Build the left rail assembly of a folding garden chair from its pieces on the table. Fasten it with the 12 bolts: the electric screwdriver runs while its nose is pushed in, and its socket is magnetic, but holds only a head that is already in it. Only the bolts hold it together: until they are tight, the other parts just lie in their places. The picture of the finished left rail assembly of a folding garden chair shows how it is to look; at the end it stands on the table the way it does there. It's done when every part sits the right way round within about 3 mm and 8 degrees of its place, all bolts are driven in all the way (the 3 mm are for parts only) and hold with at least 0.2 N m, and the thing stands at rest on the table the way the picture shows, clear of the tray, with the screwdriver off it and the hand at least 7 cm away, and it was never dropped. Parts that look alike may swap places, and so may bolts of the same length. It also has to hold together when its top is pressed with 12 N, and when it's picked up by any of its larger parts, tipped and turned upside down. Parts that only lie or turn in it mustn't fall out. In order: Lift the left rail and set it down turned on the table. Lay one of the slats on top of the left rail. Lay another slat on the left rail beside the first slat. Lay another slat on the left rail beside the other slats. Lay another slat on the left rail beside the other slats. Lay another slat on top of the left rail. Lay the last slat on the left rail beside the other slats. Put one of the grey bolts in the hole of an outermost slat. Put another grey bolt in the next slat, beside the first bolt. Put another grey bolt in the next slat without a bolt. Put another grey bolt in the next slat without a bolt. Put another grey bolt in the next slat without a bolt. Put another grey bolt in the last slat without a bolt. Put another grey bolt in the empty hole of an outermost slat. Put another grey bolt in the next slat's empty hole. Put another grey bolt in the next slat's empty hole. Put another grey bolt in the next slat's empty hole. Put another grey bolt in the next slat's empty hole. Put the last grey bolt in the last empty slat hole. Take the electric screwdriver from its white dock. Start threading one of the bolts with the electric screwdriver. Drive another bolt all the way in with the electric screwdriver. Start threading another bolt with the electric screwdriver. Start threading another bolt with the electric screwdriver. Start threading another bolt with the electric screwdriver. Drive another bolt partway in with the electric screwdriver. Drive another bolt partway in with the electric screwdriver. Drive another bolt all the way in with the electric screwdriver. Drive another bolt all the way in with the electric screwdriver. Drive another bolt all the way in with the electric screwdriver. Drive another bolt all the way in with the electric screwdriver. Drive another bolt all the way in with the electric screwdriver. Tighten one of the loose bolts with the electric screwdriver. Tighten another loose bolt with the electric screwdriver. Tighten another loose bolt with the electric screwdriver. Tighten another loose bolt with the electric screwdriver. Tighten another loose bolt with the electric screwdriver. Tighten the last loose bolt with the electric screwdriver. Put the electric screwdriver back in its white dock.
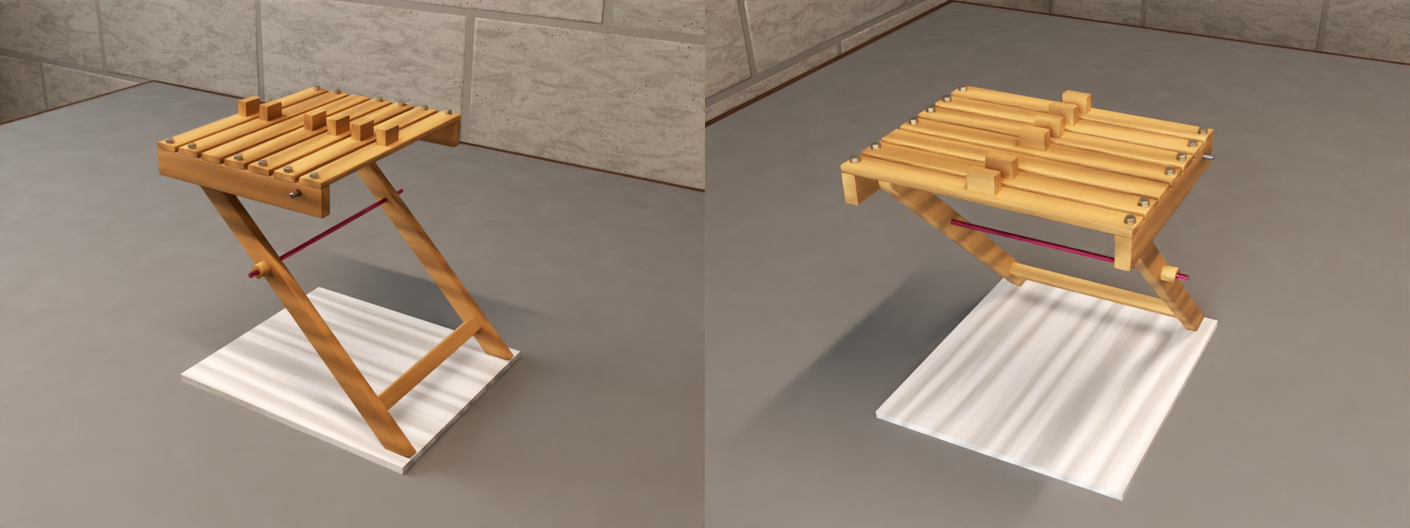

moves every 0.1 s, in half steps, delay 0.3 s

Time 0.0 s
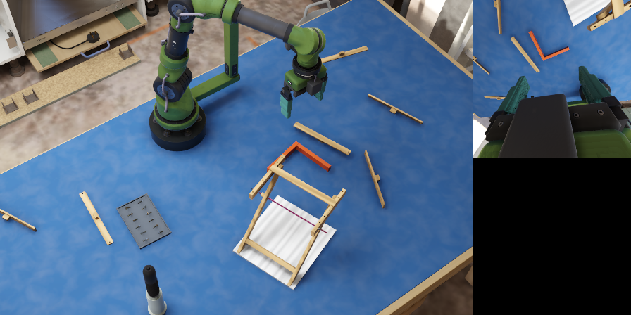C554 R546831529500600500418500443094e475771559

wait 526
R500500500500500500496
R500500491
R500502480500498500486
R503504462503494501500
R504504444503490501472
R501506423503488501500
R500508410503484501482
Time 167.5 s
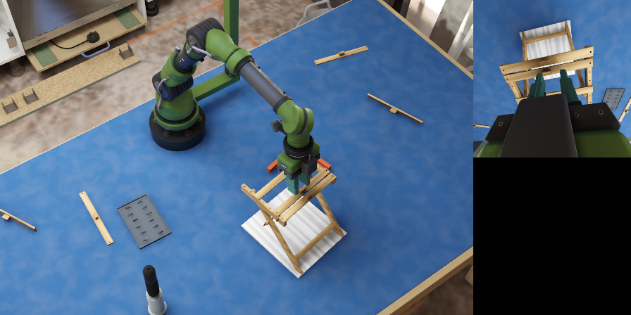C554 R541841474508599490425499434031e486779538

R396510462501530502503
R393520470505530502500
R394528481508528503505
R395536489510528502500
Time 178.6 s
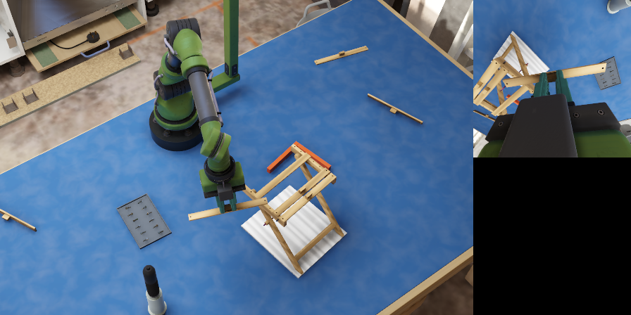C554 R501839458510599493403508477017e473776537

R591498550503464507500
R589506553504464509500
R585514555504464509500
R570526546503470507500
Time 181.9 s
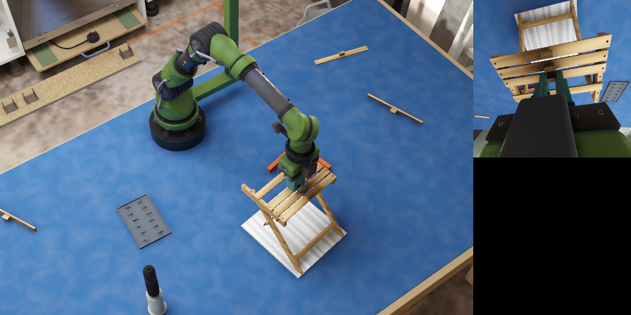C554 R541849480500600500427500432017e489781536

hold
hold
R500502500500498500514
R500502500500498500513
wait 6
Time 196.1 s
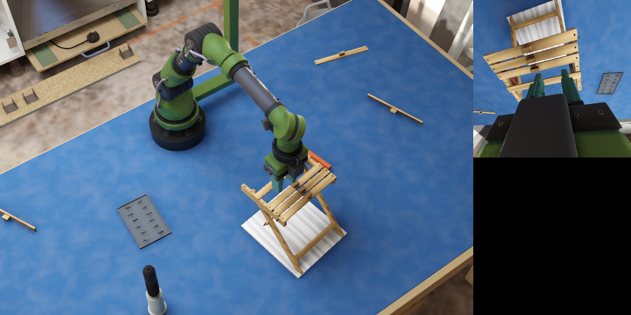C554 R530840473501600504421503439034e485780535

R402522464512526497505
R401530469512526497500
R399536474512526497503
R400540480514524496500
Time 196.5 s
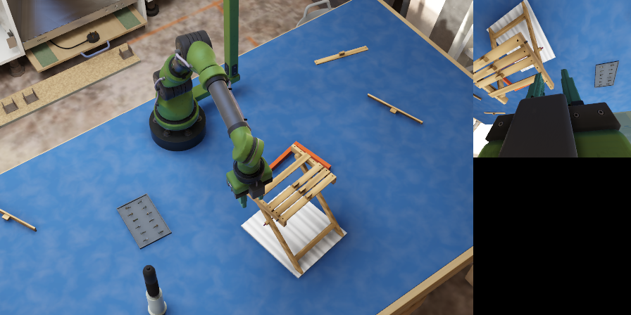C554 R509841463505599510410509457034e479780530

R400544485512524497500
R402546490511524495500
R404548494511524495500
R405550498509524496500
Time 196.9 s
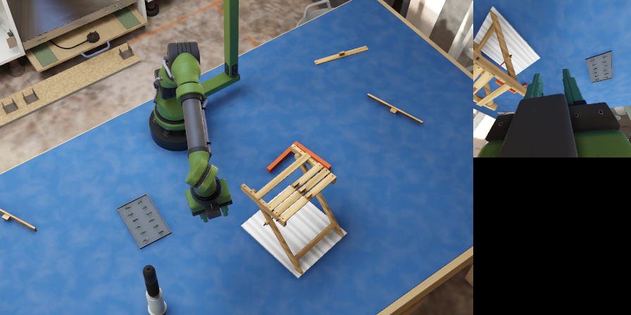C554 R488848457510598519404515475039e473783523

R408552499507522497503
R407552501507522497500e472522471
R405552507507522497504
R404550509506520498500
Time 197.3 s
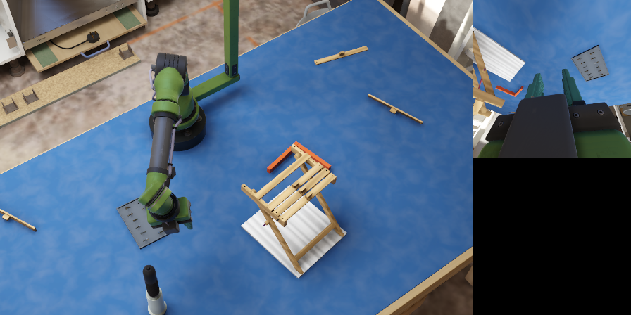C554 R467859456518595524402520494037e465786517

R402548510502520499500
R401546513500520500500
R400542515498520501500
R399540518496518502505
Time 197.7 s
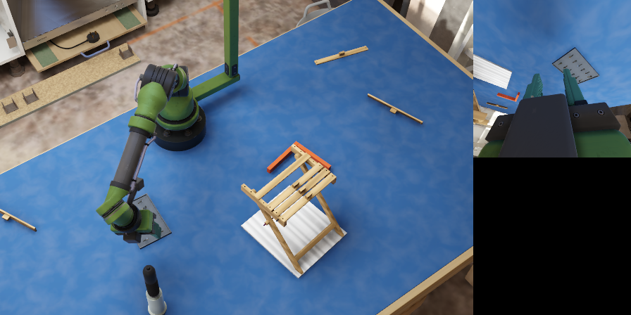C554 R447870457524594526403522511041e458791512

R397536519495516504503
R395530520493516505500
R394524522492516506500
R393520525491514508500
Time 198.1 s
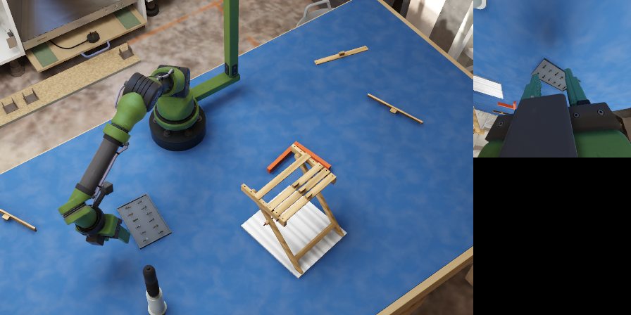C554 R425879460528594521406522525046e448795509

R394516527490514511500e469516498
R392510527488514512500e478518494
R393506529489512514500e481520491
R392502532487510516500e481524491
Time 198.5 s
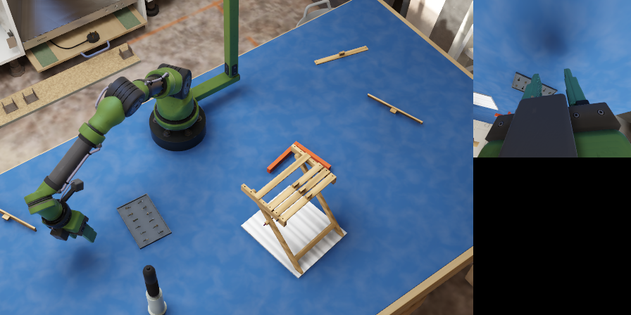C554 R402885465526596513408520535044e437798509

R393498536487510516500e482526488
R392494538488508518500e480530489
R393490540489508520500e478532490
R394486542490508522500e474532491
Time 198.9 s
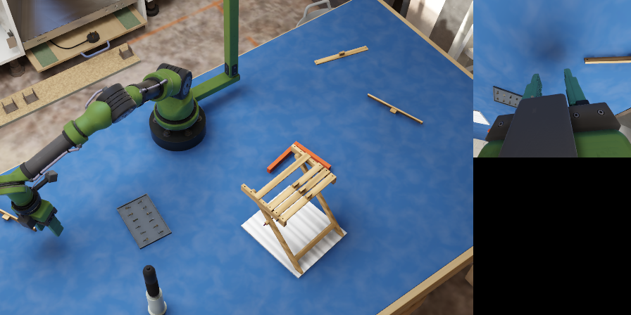C554 R379887471517599502410514542044e433803507

R405494537491508519500e474536491
R421514530492506517500e476544489
R448526521494504511500e484542487
R475528509
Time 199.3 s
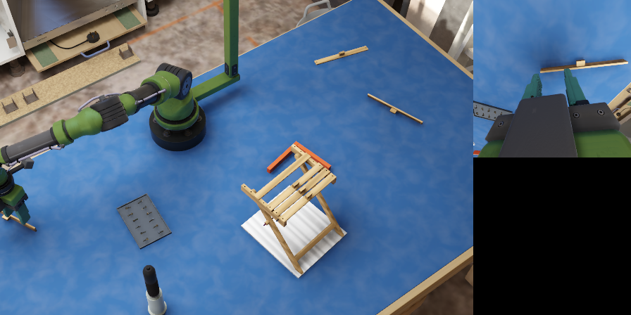C554 R356884480503600493412506546044e427810505

R494522501499500503500e500518491
hold
hold
hold
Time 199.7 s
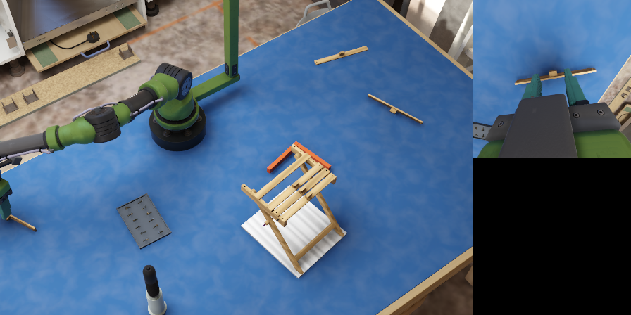C554 R344888484495599489413501549044e423818503

hold
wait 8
R500504500
R501514497
R501524497
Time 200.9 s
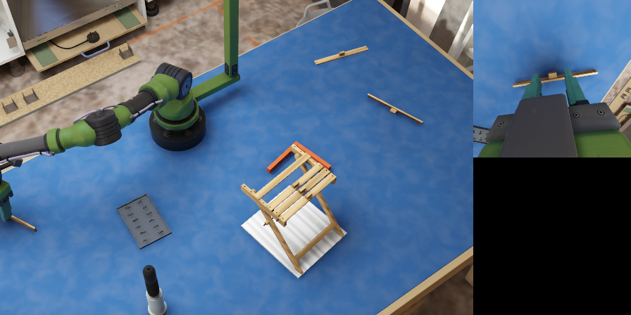C554 R344890484494599489413500549044e424819502

R501528497
R502526499
R503522501
R504516505500498500500
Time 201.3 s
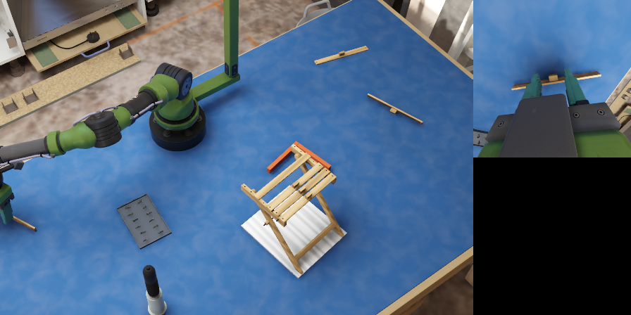C554 R344893484494599489413500549044e423820502

R507508512
R509502516
R510500518
R508500518
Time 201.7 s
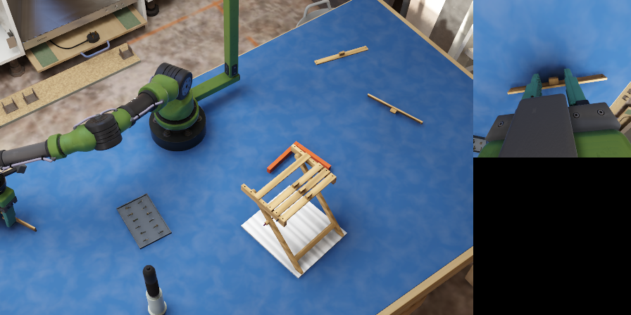C554 R345898484494599489412500548044e423822501

R508500518
R509502516
R509506511
R505508507
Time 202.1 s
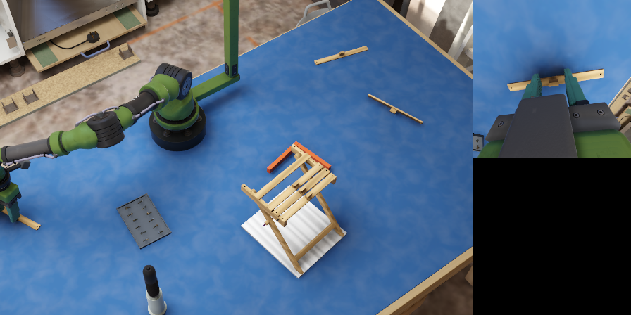C554 R347898488494599489412500548044e425820501

hold
hold
hold
hold
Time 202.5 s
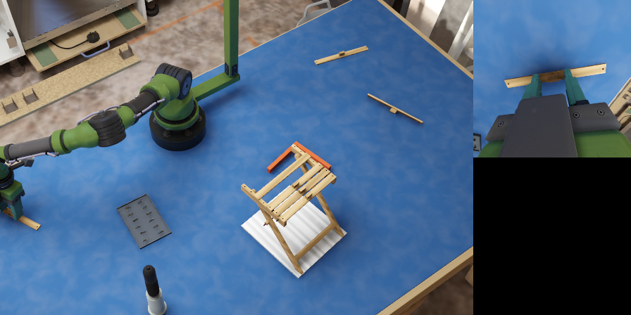C554 R348899490494599489412500548044e426819501

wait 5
R500500500500500500460
R500500500500500500460
R500500500500500500460
hold
R500500500500500500460
R500500500500500500473
hold
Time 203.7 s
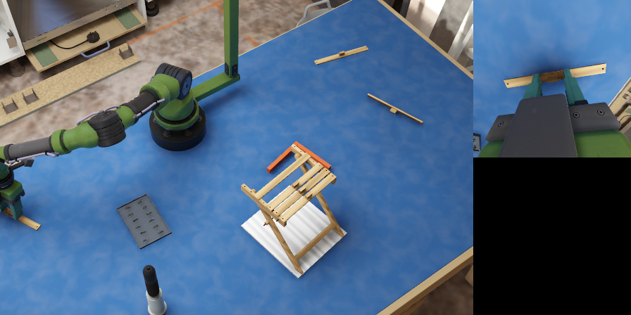C554 R348899490494599489412500548034e426819501

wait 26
R500496500e503504497
R500484500
R507468495
R521450482498498496500
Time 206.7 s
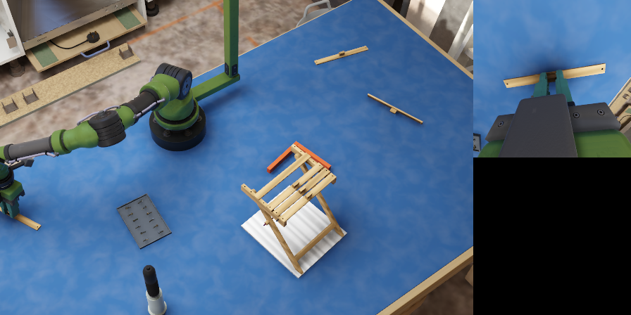C554 R348899490494599489412500548017e426819501

R542448466499496494500
R566458452500492491500
R584470442502490488500e554480489
R591476439501490487500
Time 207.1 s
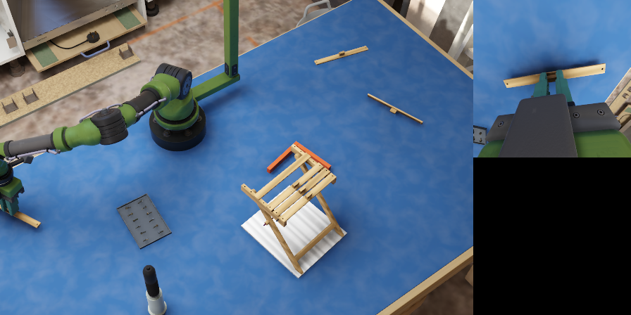C554 R350893489495599489412501548017e428816501

R594476441501490487500
R596476445501490487500
R598476449501490487500e554484498
R598478451503488486500
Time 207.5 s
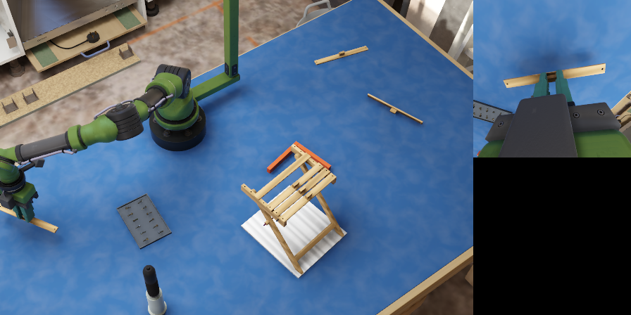C554 R367885477503599489410507542017e439810500

R601480456503488488500
R604480459502488488500
R604478463502486488500
R604476468502484490500e553484512
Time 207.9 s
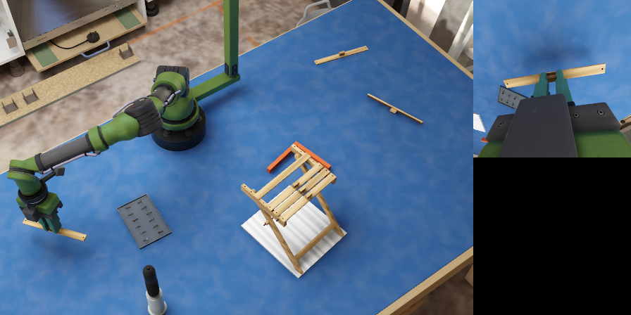C554 R388880466513599491408516535017e451806500

R605476472503484492500
R605474476501484493500
R604470479501484493500
R603466481499482494500
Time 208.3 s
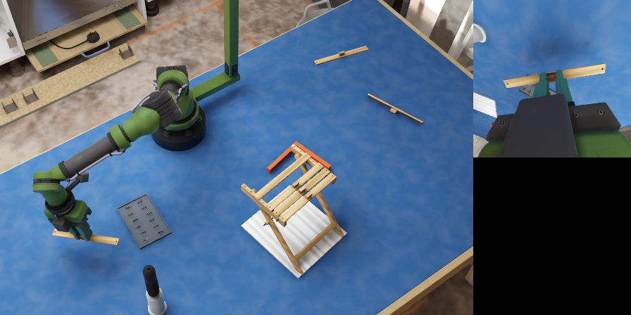C554 R410875458521598494406522526017e462801502

R602464484500480496500e547480528
R600462489499480498500
R600458494497478499500
R599454496496478502500
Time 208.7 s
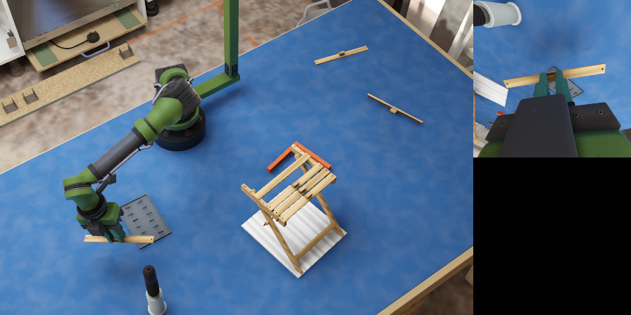C554 R433869453526596498404526514017e473796507

R598452499495478504500e541478543
R597452503495478504500
R597454508495476504500
R599456511493476505500
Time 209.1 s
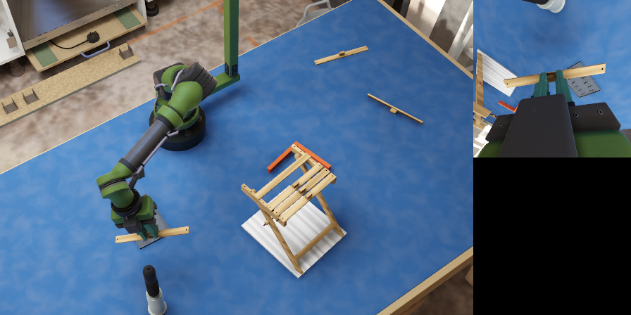C554 R454860452526597500404526498017e482791515

R599458516492476506500e532482554
R597458523492476506500
R597462528492476506500
R596466530491476508500e524488555
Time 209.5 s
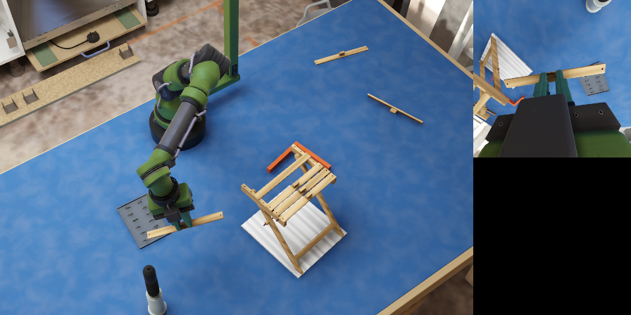C554 R475850453522597500404522480017e490787526

R597470536491476508500
R596478541492474508500
R594486546492476506500e519494553
R593492553493476505500
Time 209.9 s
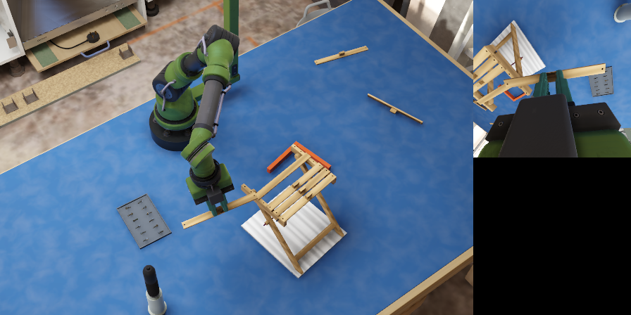C554 R496842459517598497409515462017e496783538

R591498559494476507500
R590502561494476507500e517502549
R584508557495480504500
R569520548497484503500e506500530
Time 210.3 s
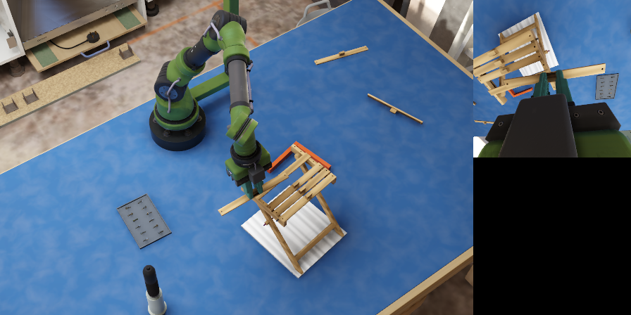C554 R517838469513599493416507445017e499781550

R546528535497488503500e496496515
R521528517
R507522506500498500500e494496501
hold
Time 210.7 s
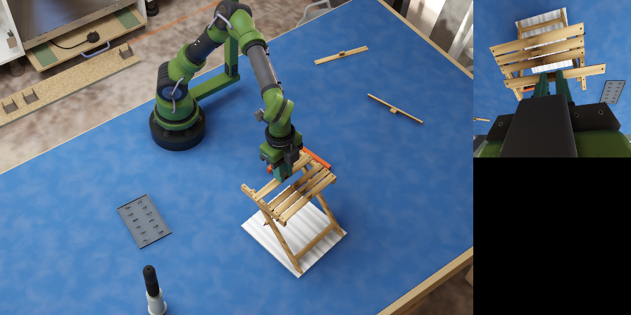C554 R534840481510599492426502433017e502782559

hold
hold
hold
hold
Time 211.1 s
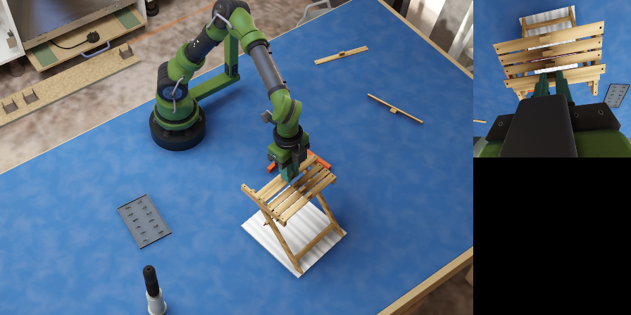C554 R537844483509599491428500431017e501781560

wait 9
R500502500
R500508500
R500516500501500502500e498498496
R501518502
R502514499e493496494
R503510501
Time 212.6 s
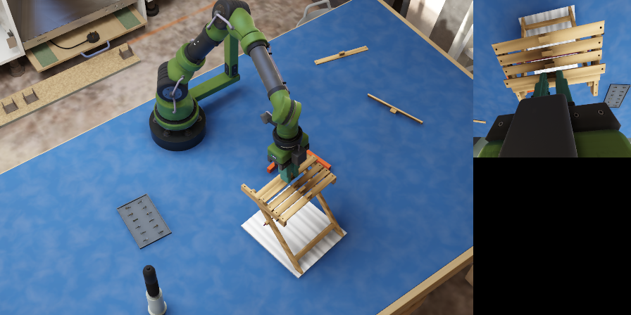C554 R537846483509599491427500431017e501781560

R500506500
Re494496496
hold
hold
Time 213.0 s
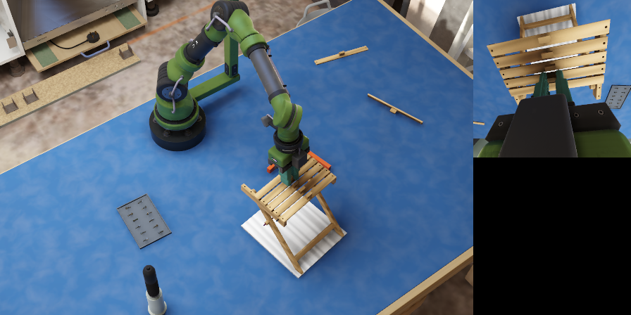C554 R537848483508599491428500431017e500781558

R500500500500498500500
hold
hold
hold
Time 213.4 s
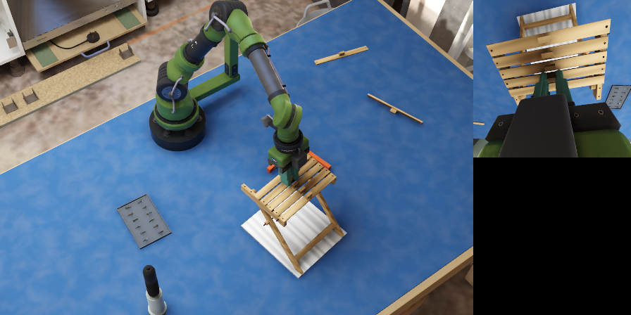C554 R537849483508599491428500431017e499780558

R500500500500500500515
R500500500500500500513
hold
hold
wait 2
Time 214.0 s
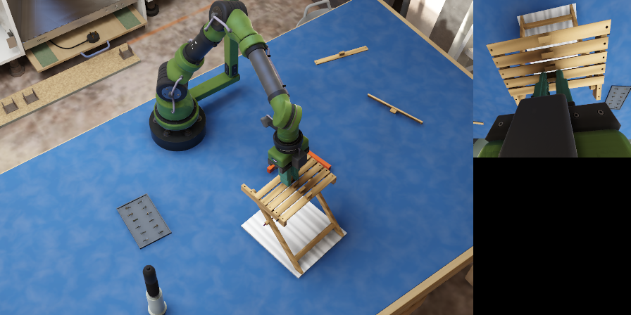C554 R537849483508599491428500431023e499780558

hold
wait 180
R500490500
R503476501
R518458507499500498500
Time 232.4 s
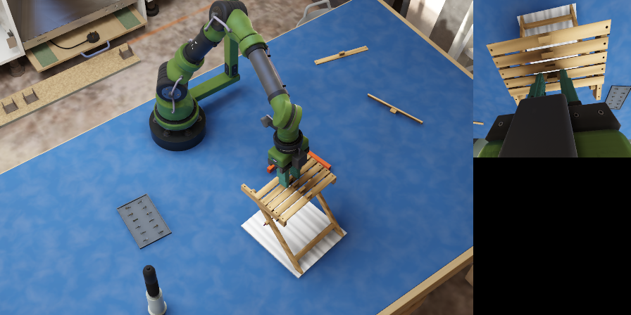C554 R537849483508599491428500431030e499780558

R539450514499498498503
R568460525500494496500e506504498
R590478535501492493500
R598492545499492494500
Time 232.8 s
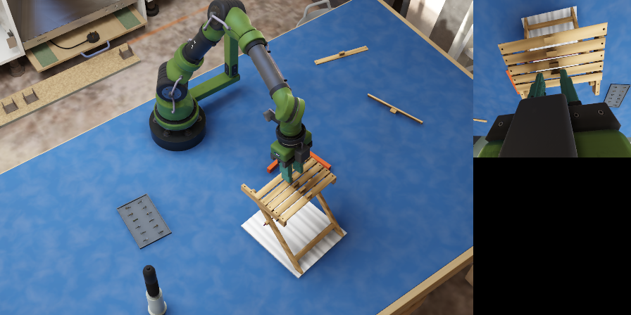C554 R540842484509599491428500430030e498780558

R599502551498492496494e525516502
R592514556499492498500
R584526557496492502493e527518506
R575544561496492506500e528520505
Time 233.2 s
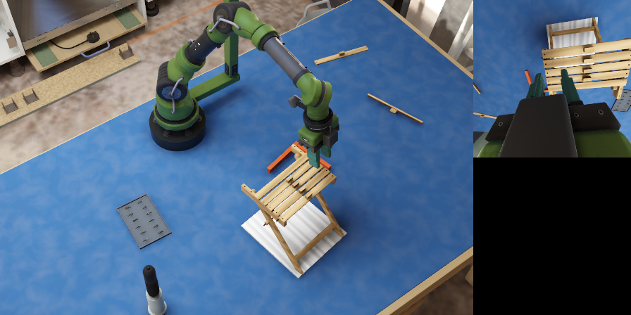C554 R558838492513599492432503427033e502782558

R567554558495492509500
R559564560495492509500e531524506
R551570563493492509500e525522502
R546572565495494509503e525524502
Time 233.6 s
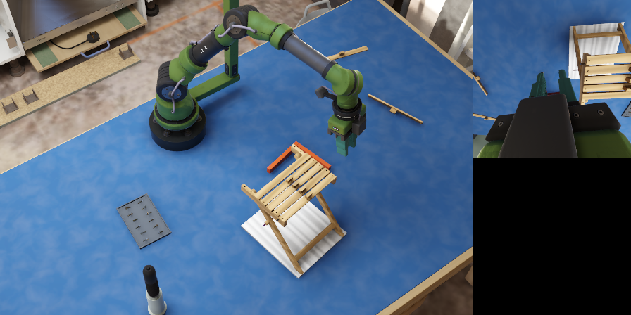C554 R576845505511599490436499423026e508786559

R546570570499494507497
R545566572502494504500e528530505
R545560579503494501500e525528502
R545552583504498500500e523528503
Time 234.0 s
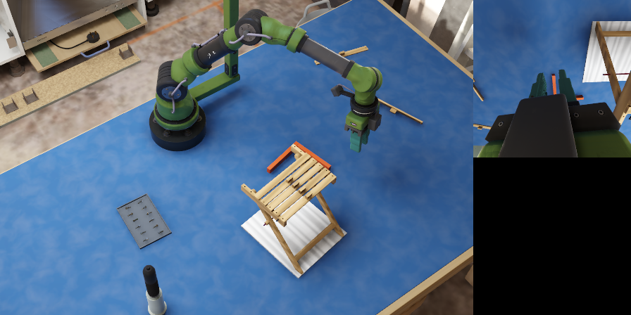C554 R587860519504599487441492420026e515791560

R546546591508498499500
R543540595513498494500e521528508
R543534599514500492500
R539526601515502494500e518524505
